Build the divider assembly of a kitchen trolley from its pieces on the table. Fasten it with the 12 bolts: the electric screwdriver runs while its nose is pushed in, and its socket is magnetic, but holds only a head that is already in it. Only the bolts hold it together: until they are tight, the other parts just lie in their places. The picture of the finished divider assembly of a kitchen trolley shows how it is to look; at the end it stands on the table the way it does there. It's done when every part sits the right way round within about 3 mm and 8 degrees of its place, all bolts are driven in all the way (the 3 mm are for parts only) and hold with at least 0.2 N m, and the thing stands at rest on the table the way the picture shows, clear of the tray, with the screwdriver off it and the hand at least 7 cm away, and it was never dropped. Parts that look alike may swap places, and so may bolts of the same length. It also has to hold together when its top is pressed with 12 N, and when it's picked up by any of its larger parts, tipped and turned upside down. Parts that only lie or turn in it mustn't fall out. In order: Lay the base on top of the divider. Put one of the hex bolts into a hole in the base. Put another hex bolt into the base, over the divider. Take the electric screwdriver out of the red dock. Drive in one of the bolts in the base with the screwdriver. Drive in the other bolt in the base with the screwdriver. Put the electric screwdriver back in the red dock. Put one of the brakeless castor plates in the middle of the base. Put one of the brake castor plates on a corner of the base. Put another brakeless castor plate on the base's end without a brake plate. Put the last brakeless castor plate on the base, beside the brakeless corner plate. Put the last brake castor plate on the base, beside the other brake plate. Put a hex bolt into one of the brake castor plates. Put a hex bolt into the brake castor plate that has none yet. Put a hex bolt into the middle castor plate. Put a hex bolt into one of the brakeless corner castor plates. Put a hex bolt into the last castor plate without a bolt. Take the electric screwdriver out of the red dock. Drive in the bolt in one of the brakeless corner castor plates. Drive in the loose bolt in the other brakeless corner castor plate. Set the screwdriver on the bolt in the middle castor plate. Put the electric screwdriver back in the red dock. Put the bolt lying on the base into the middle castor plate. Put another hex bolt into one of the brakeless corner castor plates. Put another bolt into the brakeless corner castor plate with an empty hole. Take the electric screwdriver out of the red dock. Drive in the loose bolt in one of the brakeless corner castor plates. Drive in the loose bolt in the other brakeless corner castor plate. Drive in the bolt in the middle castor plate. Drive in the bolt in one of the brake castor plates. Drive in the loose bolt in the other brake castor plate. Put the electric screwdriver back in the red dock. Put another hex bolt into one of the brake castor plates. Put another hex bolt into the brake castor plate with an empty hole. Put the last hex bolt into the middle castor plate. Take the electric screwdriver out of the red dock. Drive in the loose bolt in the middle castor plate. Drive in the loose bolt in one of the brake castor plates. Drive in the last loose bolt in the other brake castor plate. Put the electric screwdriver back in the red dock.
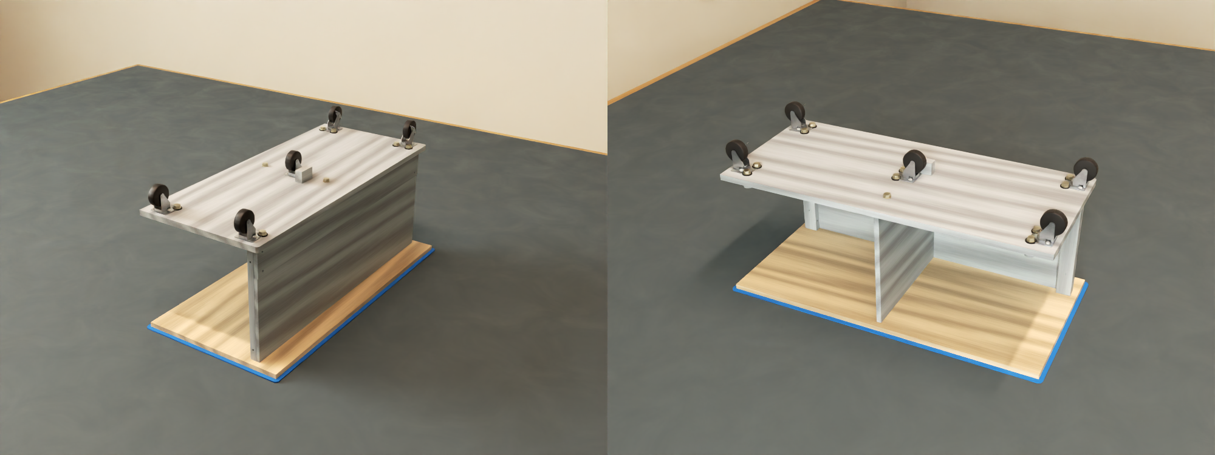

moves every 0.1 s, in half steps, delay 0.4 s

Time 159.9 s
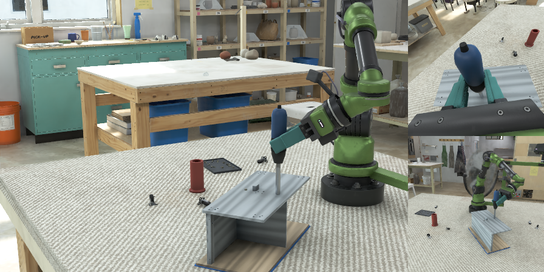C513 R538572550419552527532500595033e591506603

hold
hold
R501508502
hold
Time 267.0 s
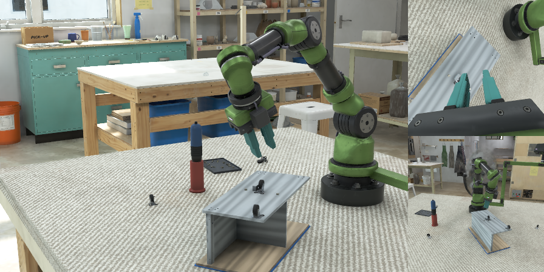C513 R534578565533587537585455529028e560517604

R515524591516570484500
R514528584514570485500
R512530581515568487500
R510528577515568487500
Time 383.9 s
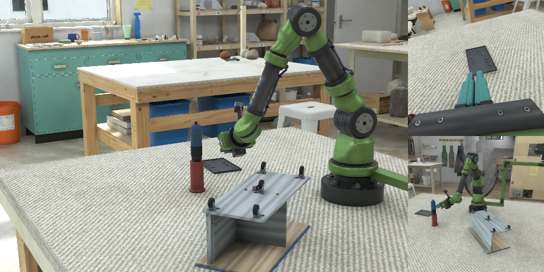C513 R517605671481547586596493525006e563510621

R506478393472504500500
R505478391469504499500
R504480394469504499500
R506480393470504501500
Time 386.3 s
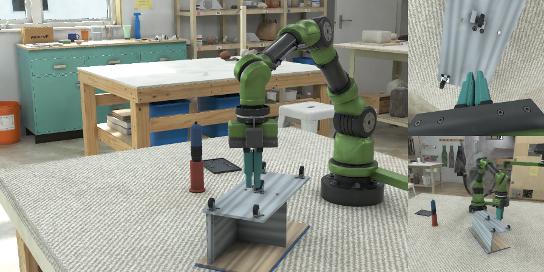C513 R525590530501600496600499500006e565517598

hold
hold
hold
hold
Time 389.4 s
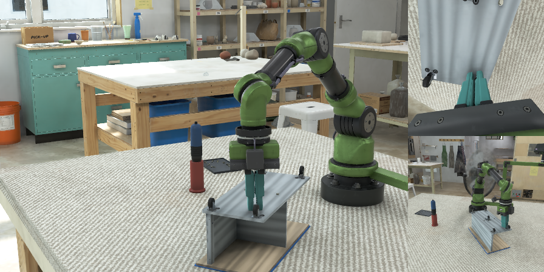C513 R525598522502600493600498498006e562523592

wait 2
R500502500
R501502502
R501502502
R498502501
R500504500
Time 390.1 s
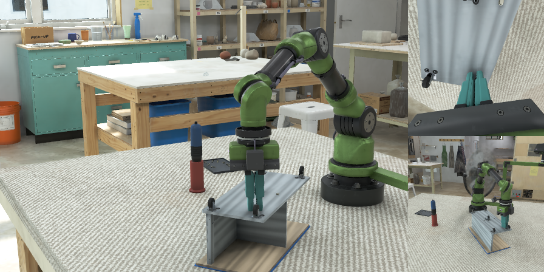C513 R525598522502600493600498498006e562523592

R500504500
R500504500
hold
hold
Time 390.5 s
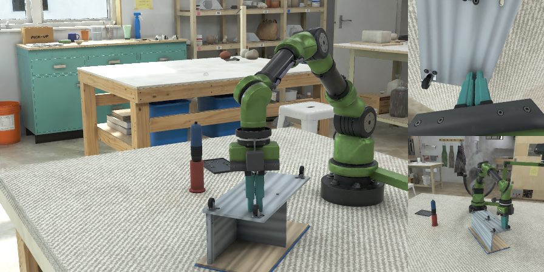C513 R525599523502600493600498498006e562523592

R501504502
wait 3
R500502500
R501502497
hold
R502502499
hold
R504502502
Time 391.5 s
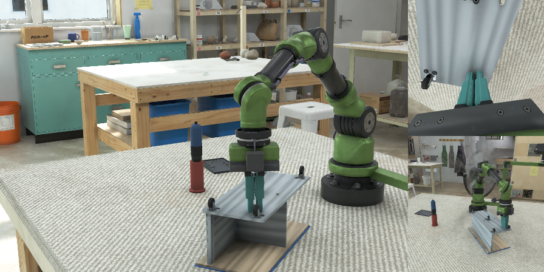C513 R525599523502600493600498498006e562523592

R502502503499500498500
R500502504
R499502503
R498502501
hold
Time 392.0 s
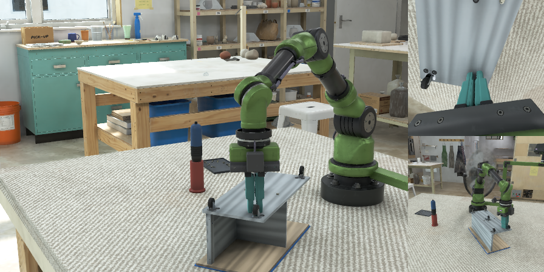C513 R525599522501600493600499498006e562523592

R499502498
R502502499
hold
R503502501
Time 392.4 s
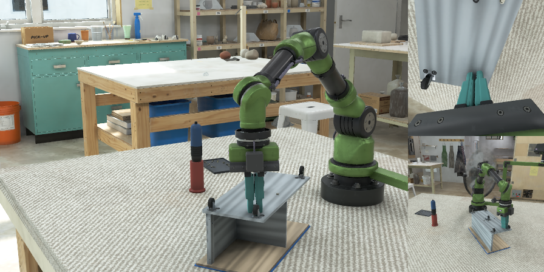C513 R525599522502600493600498497006e562524592

hold
R501502502
hold
R500502500
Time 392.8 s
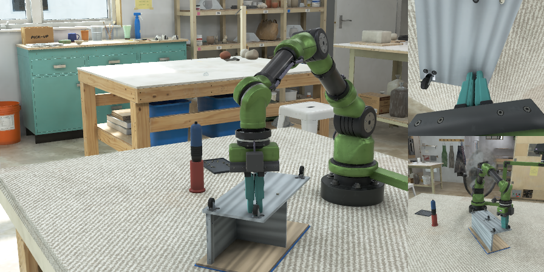C513 R525599522502600493600498497006e562524592

hold
hold
hold
hold
hold
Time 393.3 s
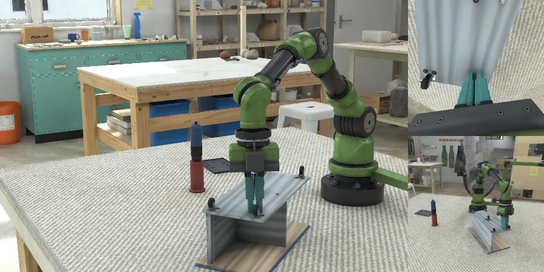C513 R525599522502600493600498497006e562524592

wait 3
R500502500500500500514
R500502500500500500506
hold
hold
R500498500
R500492500
R499488498
R497484499
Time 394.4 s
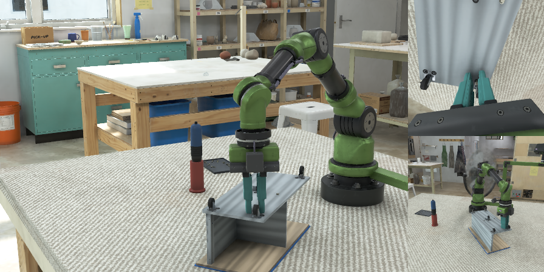C513 R525599522502600493600498497020e562524592

R498480501
R501474502
R500474500
R500486500
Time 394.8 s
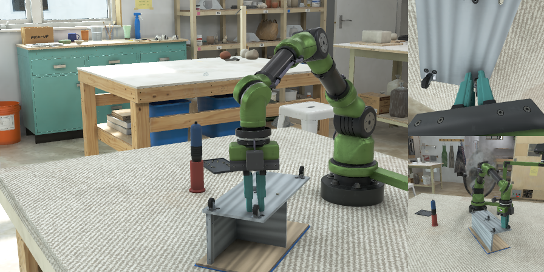C513 R525598522502600493600498497012e562523592

hold
hold
hold
hold
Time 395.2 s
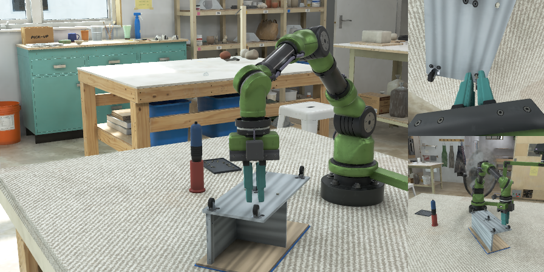C513 R525593522502600493600498497012e563522593

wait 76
R501496502
R500486516502506503500
R497472532505512504500
R498458549506518506500
R500450564508524507500
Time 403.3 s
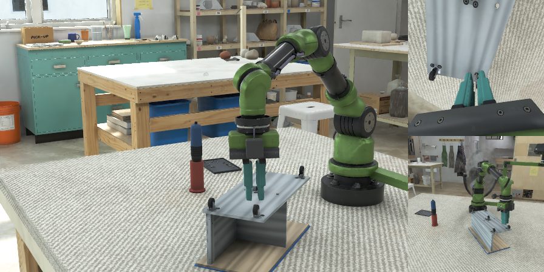C513 R525592523502600493600498497012e563522593

R500444581510530506500
R502444591510536506500
R500452597510540501500
R499460599508540498500
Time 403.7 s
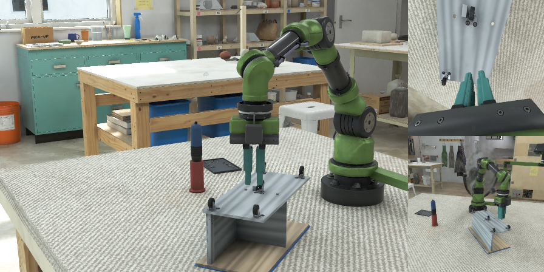C513 R525585531498600496599502487012e567517597

R500472604507542496500
R499482607505546493500
R497494608503546489500
R496504606500546488500
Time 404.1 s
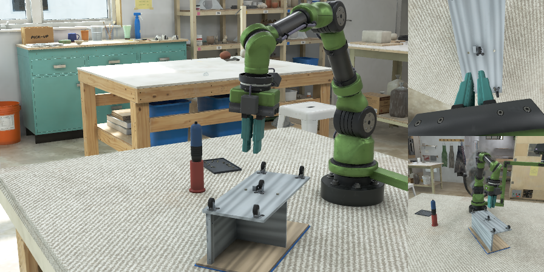C513 R525574551495600504592506460012e575508608

R495512604498546488500
R494518602495544487500
R493522601493544488500
R494526598490544490500
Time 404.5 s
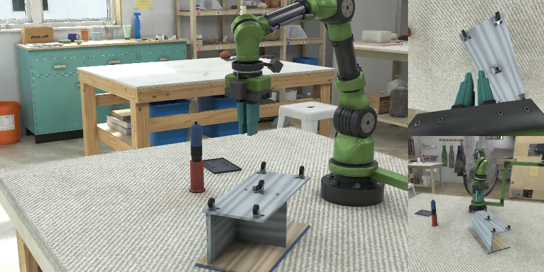C513 R525571574503600507573502432012e582503618

R494530598489542493500
R492532599490540494500
R491532597489540497500
R491532597489540501500
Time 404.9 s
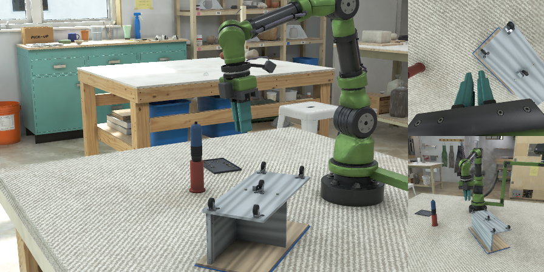C513 R524575597513599498545492411012e586501626

R489528598489540504500
R489526598490540506500
R488526599492540509500
R488526599493538511500
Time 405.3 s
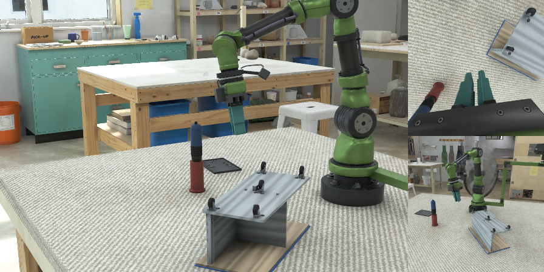C513 R522582619514598484515482403012e588500631

R489528601495538512500
R490528603498538513500
R491530602502538512500
R491532602505540513500
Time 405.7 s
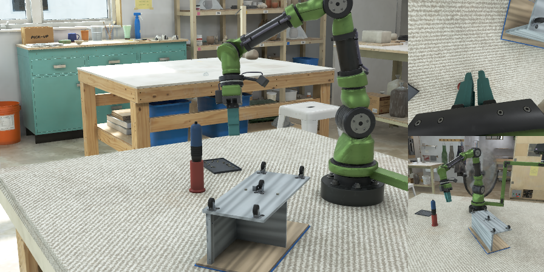C513 R520588641501597474486474404012e587500634

R490536603507540512500
R489542601510538510500
R489544601516538507500
R490546603518540503500
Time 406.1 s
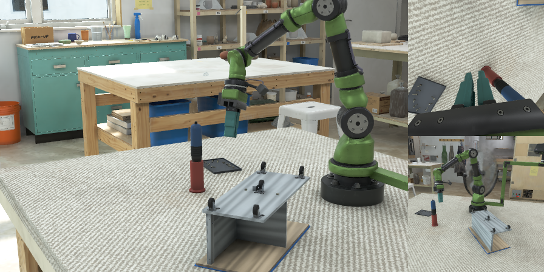C513 R518595663485596475462471412012e583501638

R491550602520540502500
R492554599523538500500
R493556589525538495500
R492554578524536493500
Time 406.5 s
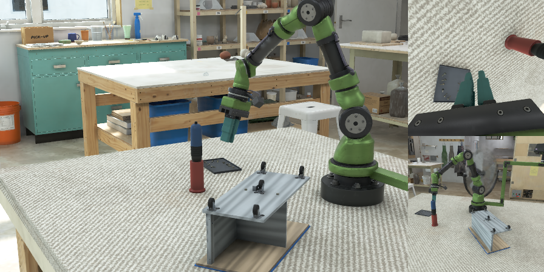C513 R516604686473596490439475425012e574504642

R493546564522530494500
R493538552519524494500
R493530536515518494500
R496520525510512494500
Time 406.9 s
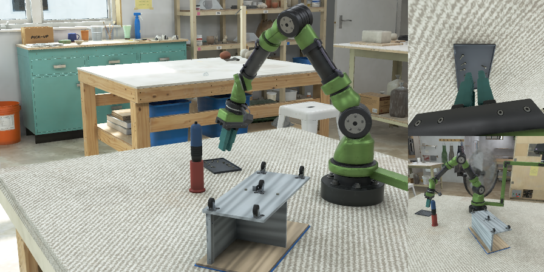C513 R515616707476596514419488443012e561511647

R498510513
hold
hold
hold
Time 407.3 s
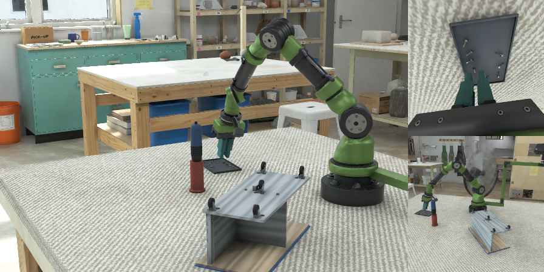C513 R514624718485594529410498457012e550520647

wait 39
R500506500500504500500
R500514500500506500500
R500516500502504499500
R500514500
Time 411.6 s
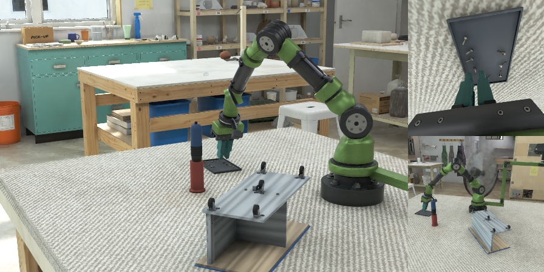C513 R514625719486594530409500458012e547522646

R499512498
R500508500
R500504500
hold
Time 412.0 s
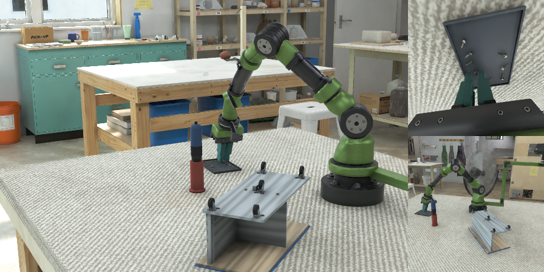C513 R514628719487594532408500461012e546524646

R500502500500500500488
hold
hold
hold
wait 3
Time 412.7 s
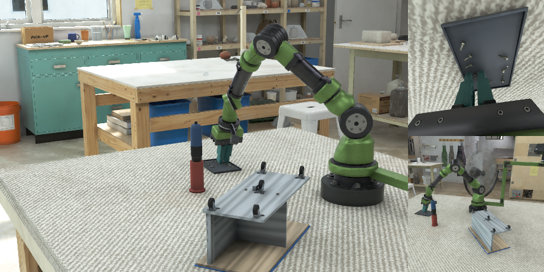C513 R514629719487594531408500461012e545524647

hold
hold
hold
hold
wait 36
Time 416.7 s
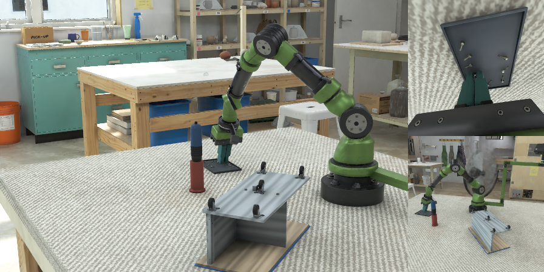C513 R514629719487594531408500461006e545524647

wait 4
R503498501
R503494501
R500488500
R498480492498498504500
R498470476490494510500
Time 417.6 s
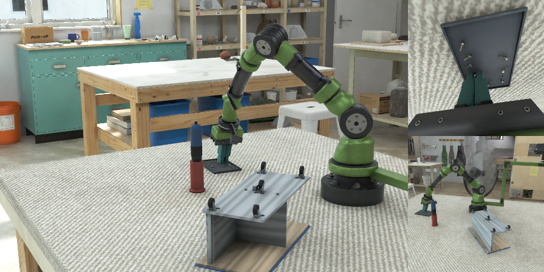C513 R514629719487594531408500461006e545524647

R499458457483490514500
R498444439479486519500
R498438423475482521500
R497436414474480519500
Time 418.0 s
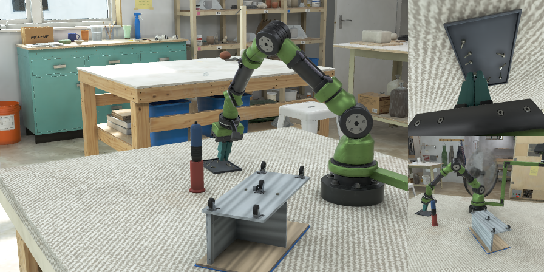C513 R514625717484594530408498460006e547522646

R498438409476480514500
R498444404480480509500
R499448402483480507500
R500454399484482504500
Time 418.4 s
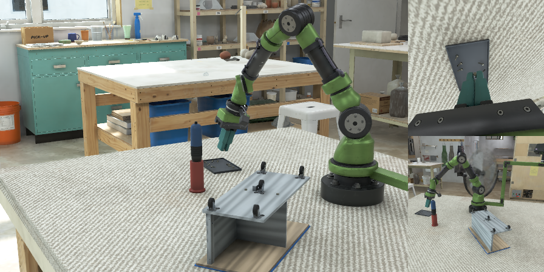C513 R513613703468594512416477452006e562511646

R500460396488482500500
R502466395492482498500
R503470397495484496500
R503474397499486494500
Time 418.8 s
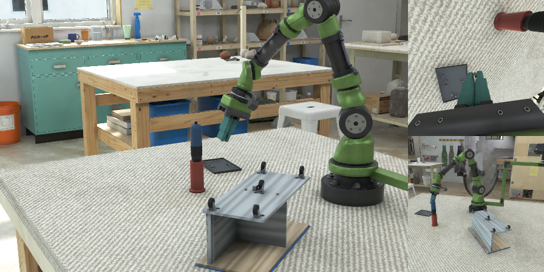C513 R513601682460592493426464444006e578503641

R506478398503486494500
R509480398504486495500
R511482399506486494500
R513482398509486495500
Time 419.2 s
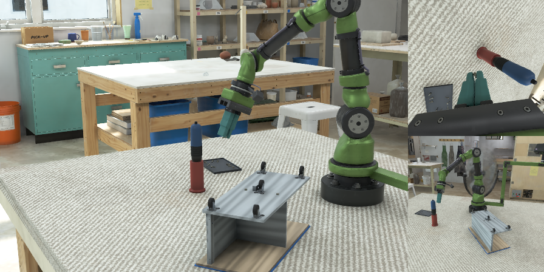C513 R513593659464592484432462437006e591500637

R516482399510488497500
R516482399512490500500
R517482401514490501500
R519484400515490503500
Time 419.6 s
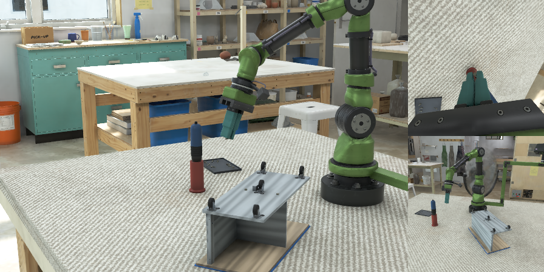C513 R515589636470594485438469428006e601499635

R521486400515492505500
R523490399515492505500
R524498401516492504500
R525506403517490506500
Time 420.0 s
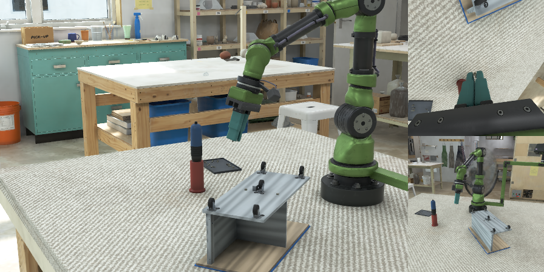C513 R519585614471595493444477420006e605499635

R524514405516490504500
R521526412514490501500
R517536426512490498500
R516542443510492497500
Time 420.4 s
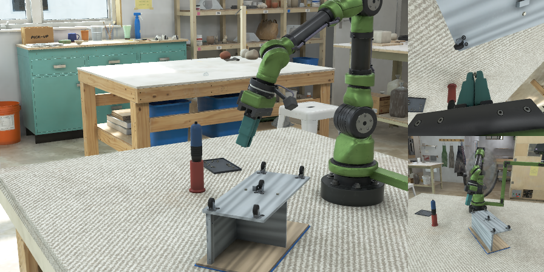C513 R524584592467594504451486414006e602499632

R510540457507494496500
R505534472504494495500
R502526483501496495500
R500518493
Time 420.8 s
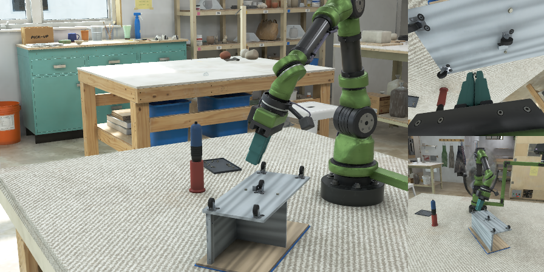C513 R528590574466593512458496410006e590500624

R501512497
R500508500
hold
R499502503
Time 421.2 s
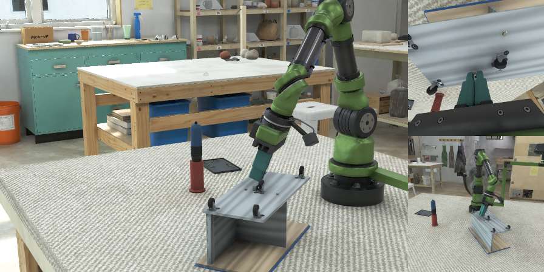C513 R529597568469594513460500408006e582503618

R501502502500500500514
R500502500500500500506
hold
hold
